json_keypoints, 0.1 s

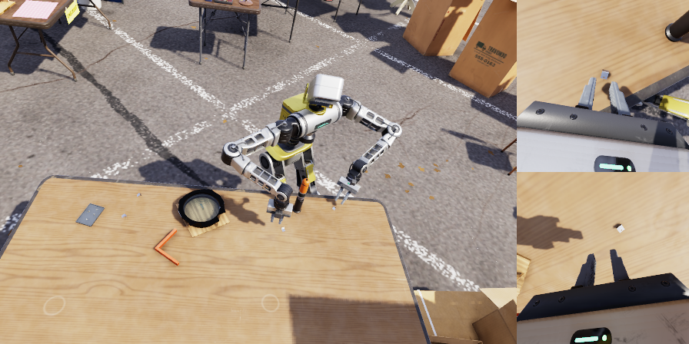R 320 -426 96, 0 0 -100, 75 67 0, 27. L 383 -23 42, 16 -55 -82, -96 -29 0, 26. Base. Camera 894 -1170 1396, -49 48 -73, 60 79 12
{"right": {"points": [320.2, -426.5, 216.0, 303.0, -442.1, 96.0, 338.0, -410.8, 96.1]}, "left": {"points": [363.2, 43.5, 140.3, 361.1, -29.3, 42.3, 404.7, -16.2, 42.1]}, "base": [0.0, 0.0, 0.000]}

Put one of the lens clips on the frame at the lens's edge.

{"right": {"points": [335.7, -389.8, 198.0, 323.0, -409.1, 78.0, 349.0, -370.1, 78.1]}, "left": {"points": [363.1, 43.5, 140.3, 361.1, -29.3, 42.2, 404.7, -16.2, 42.2]}, "base": [-0.1, 0.0, 0.000]}
